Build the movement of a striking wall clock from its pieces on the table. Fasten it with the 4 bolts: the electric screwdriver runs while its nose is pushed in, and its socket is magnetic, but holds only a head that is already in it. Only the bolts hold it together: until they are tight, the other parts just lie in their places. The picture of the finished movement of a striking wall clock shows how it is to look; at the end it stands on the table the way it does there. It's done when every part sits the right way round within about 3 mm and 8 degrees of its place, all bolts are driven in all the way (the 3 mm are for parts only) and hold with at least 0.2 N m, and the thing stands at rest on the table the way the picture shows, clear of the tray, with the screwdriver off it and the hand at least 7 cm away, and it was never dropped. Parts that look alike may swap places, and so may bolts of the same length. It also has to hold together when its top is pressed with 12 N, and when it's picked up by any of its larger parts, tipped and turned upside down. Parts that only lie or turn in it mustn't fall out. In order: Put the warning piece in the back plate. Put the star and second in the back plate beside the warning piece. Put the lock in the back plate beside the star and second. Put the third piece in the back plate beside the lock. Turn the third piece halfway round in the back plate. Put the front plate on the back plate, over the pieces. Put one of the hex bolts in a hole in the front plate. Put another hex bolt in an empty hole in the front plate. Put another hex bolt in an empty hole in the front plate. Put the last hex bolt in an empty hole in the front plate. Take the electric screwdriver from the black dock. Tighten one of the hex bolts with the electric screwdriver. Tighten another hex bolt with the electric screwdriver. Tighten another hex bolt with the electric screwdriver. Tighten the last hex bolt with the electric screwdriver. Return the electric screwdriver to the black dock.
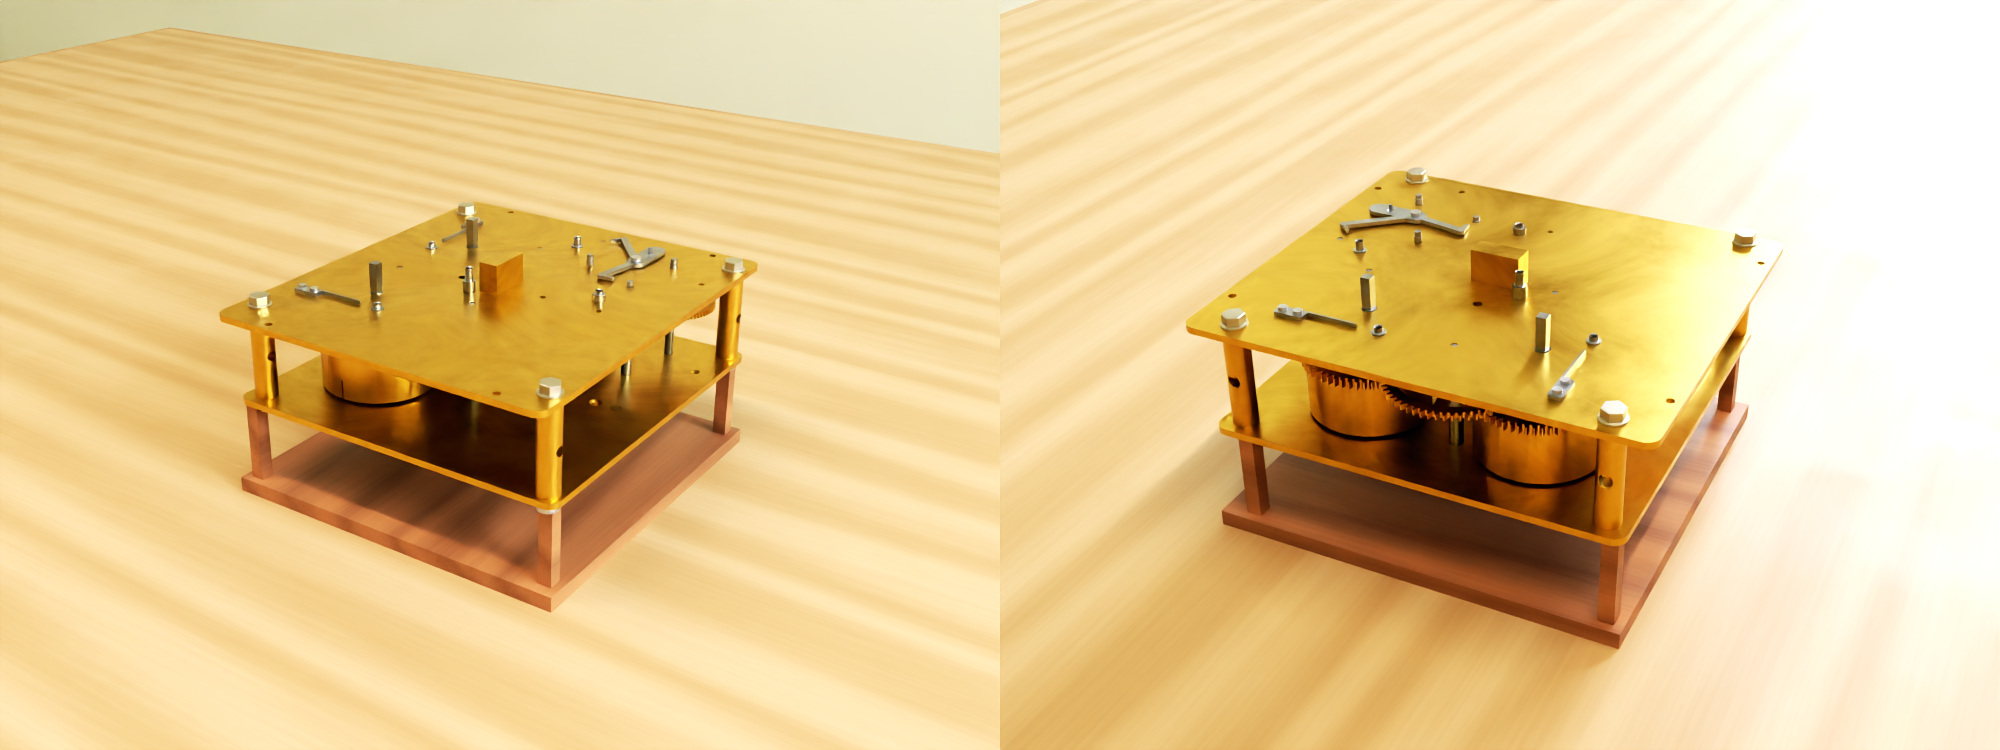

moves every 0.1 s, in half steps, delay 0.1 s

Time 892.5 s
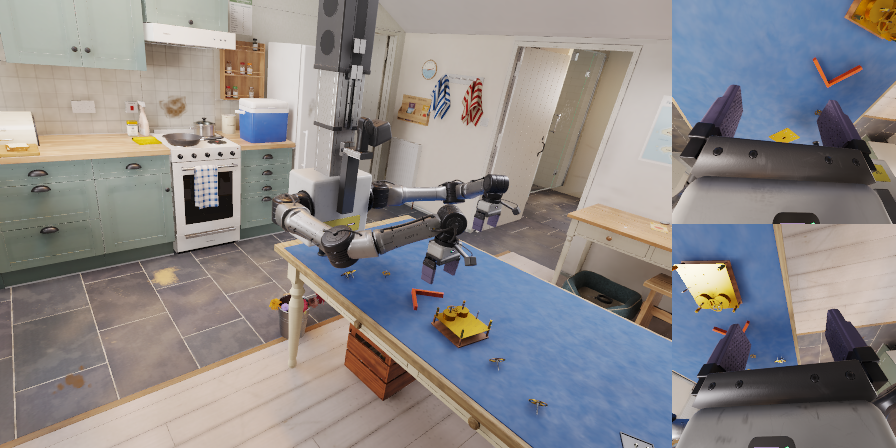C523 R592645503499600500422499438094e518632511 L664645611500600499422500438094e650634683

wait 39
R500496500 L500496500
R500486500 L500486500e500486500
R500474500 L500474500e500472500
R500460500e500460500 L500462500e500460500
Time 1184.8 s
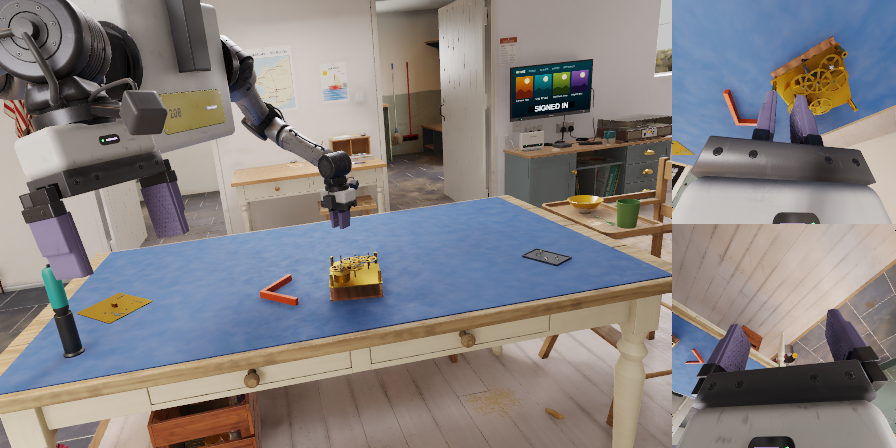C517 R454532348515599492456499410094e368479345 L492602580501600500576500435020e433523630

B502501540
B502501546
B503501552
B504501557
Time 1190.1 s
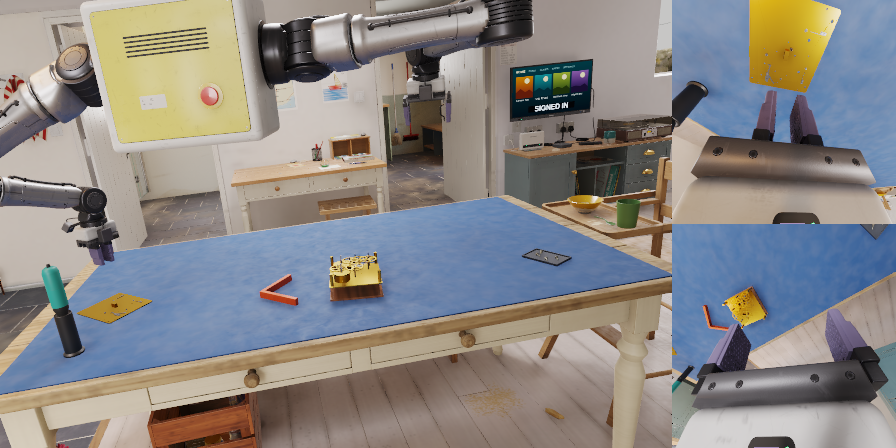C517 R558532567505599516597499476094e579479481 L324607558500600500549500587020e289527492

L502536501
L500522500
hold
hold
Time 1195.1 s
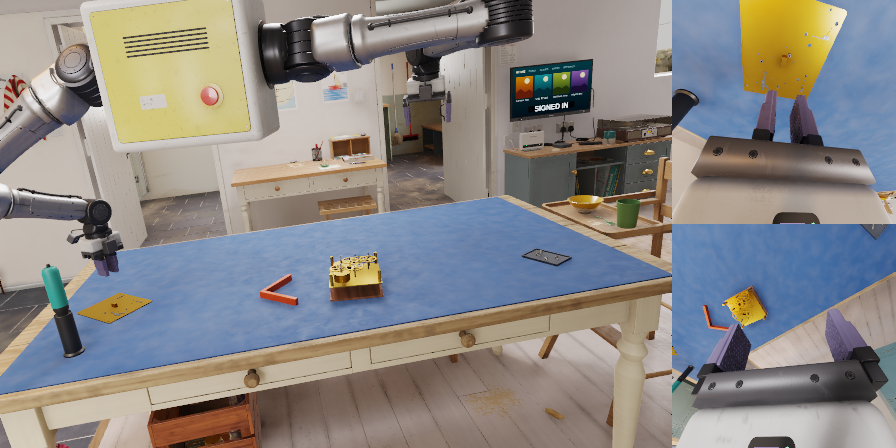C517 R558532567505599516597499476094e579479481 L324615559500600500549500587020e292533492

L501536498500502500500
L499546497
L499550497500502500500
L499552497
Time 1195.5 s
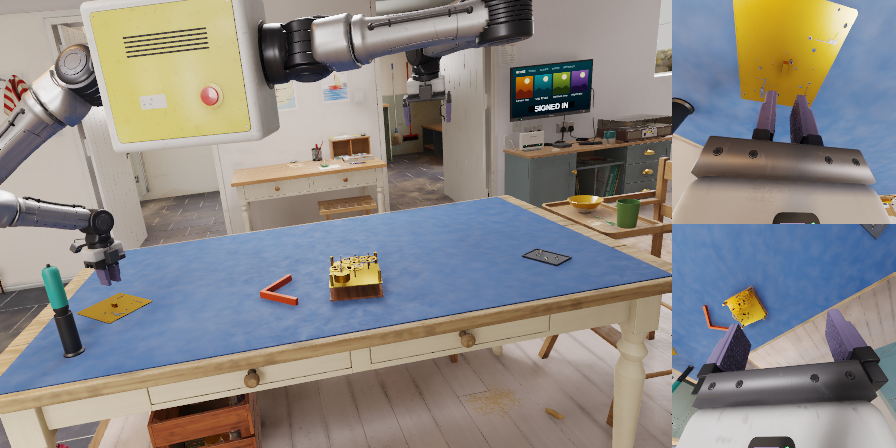C517 R558532567505599516597499476094e579479481 L324624558500600500550500587020e296539492

L499552494500502500500
L498552496500502500500
L498546499
L500536500502502501500
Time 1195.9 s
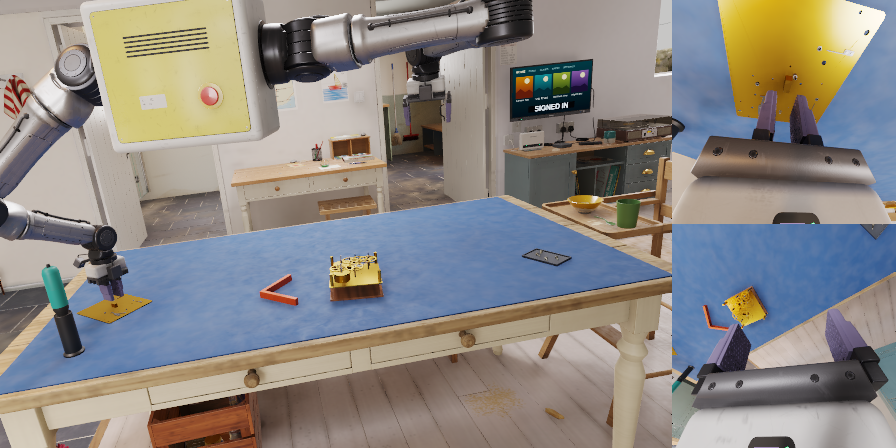C517 R558532567505599516597499476094e579479481 L324634558500600500551500586020e299544493

L501528498
L500522500
L500516500
hold
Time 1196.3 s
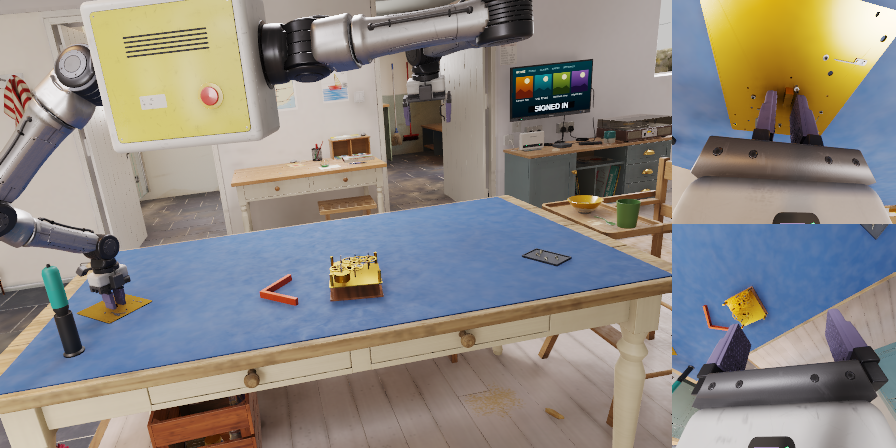C517 R558532567505599516597499476094e579479481 L324640558500600500552500586020e303547493

hold
L499500502500500500489
hold
hold
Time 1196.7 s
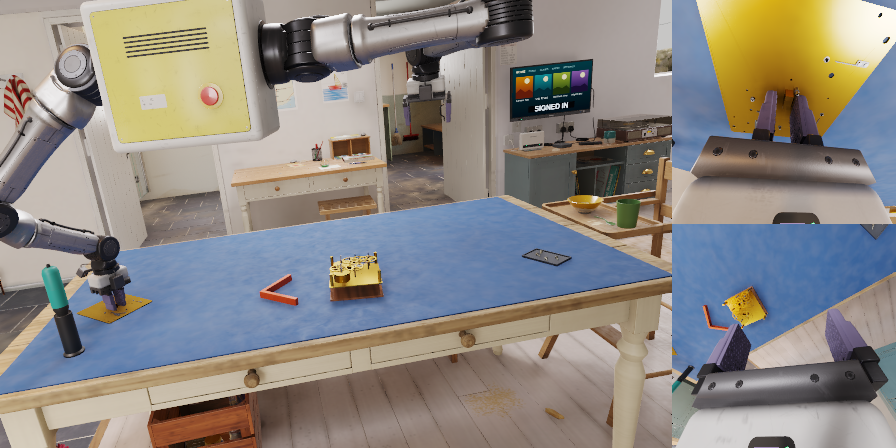C517 R558532567505599516597499476094e579479481 L324641558500600500552500586016e303548494

hold
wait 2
L498502499
L498504499
L499504497
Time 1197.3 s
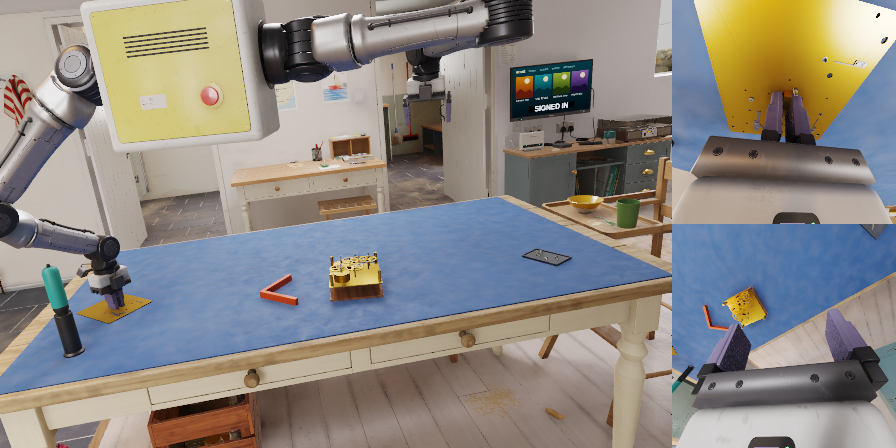C517 R558532567505599516597499476094e579479481 L324641558500600500552500586009e303548494

L499504497
L499504497
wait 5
L499502497
L499500497499500502491
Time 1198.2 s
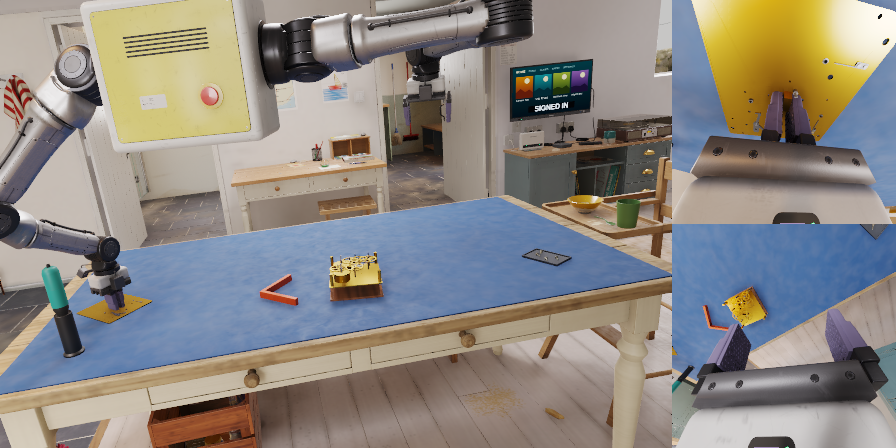C517 R558532567505599516597499476094e579479481 L324641558500600500552500586009e304548494

hold
hold
hold
hold
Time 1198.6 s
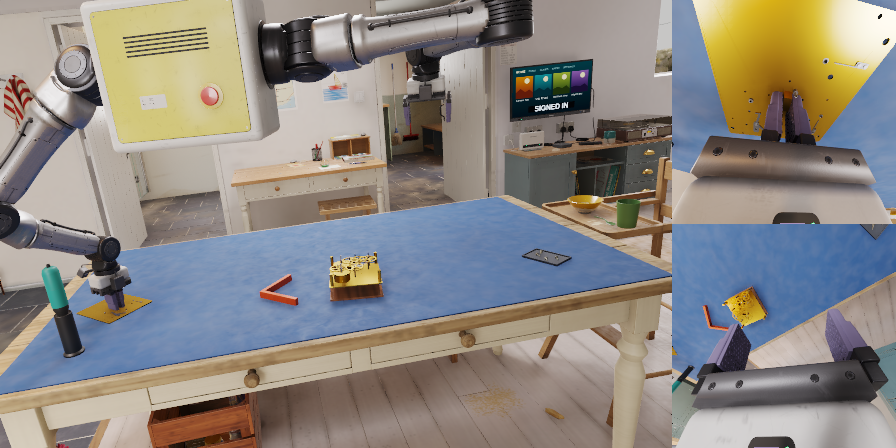C517 R558532567505599516597499476094e579479481 L324641558499600500552500586008e304548494

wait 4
L499492497
L499480497
L499468502
L498460503
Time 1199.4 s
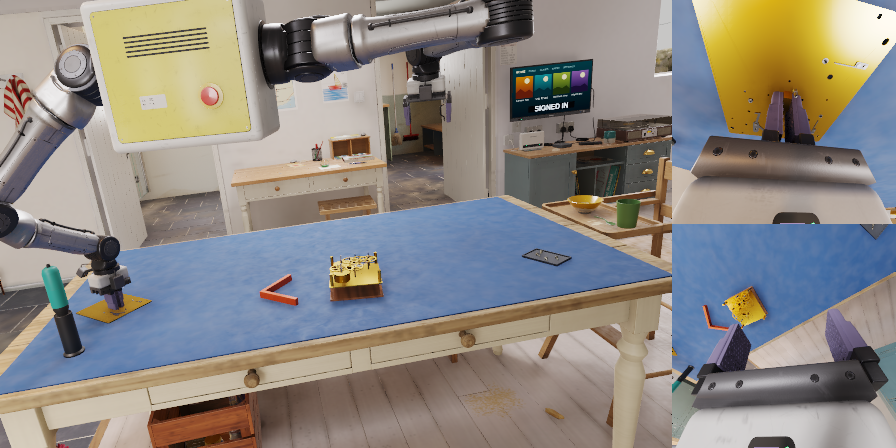C517 R558532567505599516597499476094e579479481 L324640557499600500552501586008e303547493

L500452500e474470499
L500444500
L499434502
L500426500
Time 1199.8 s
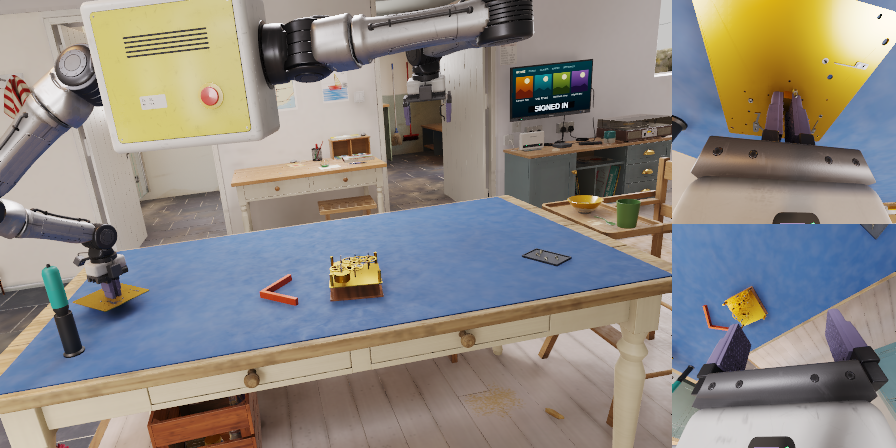C517 R558532567505599516597499476094e579479481 L324629557499600500552501586008e296539492

L499424502
L498428503
L498442503
L499458502
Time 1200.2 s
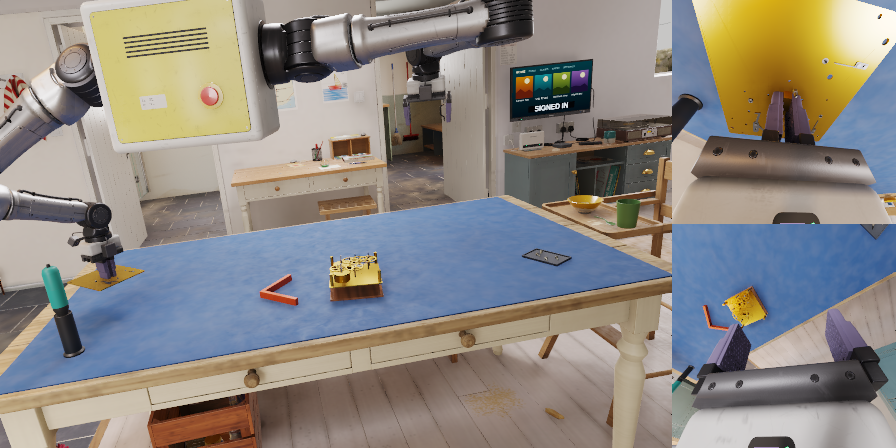C517 R558532567505599516597499476094e579479481 L324613557499600500552500586008e290530492

L500476500
hold
hold
L499498502
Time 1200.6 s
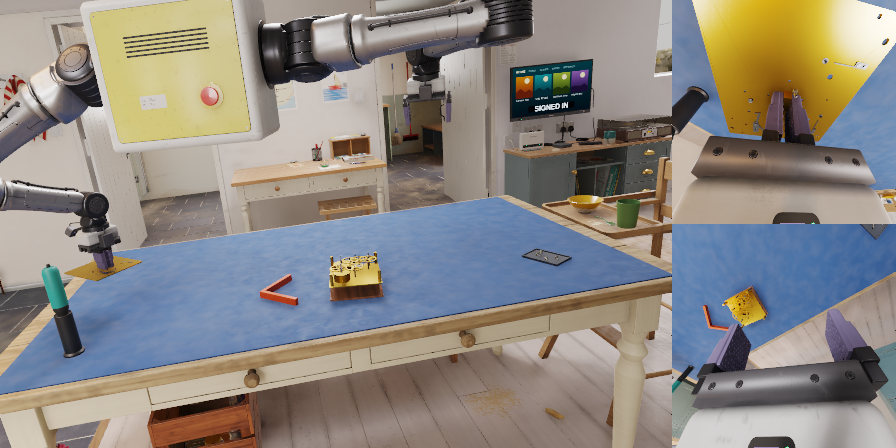C517 R558532567505599516597499476094e579479481 L324609557499600500552501586008e289528492

hold
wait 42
B500500497
B500499491
B500499482
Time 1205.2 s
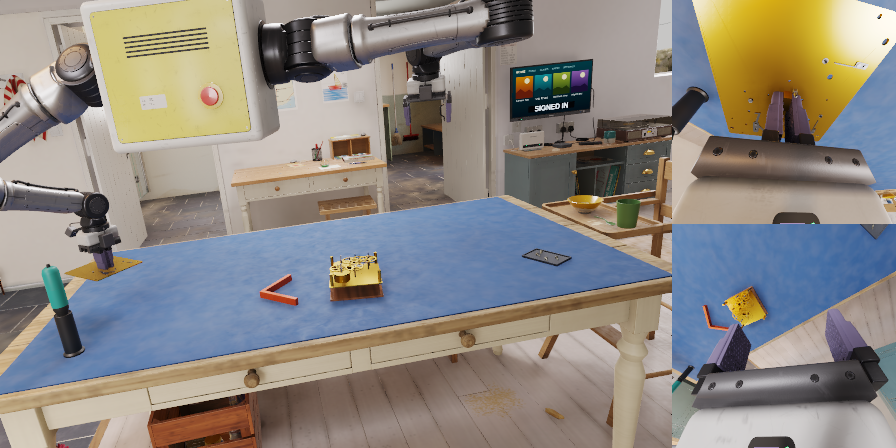C517 R559532566505599516597499475094e579479479 L325609558499600500552501585008e289528494

B501498472
B501498463
B500497454
B501497447
